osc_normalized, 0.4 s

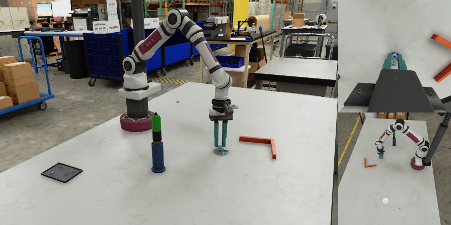R 426 -48 25, 3 -5 -100, 83 56 0, 17. Camera 748 -943 504, -49 80 -35, 86 51 -3

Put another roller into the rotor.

[0.006, -0.025, -0.007, 0.260, 0.175, -0.004, 1.00]
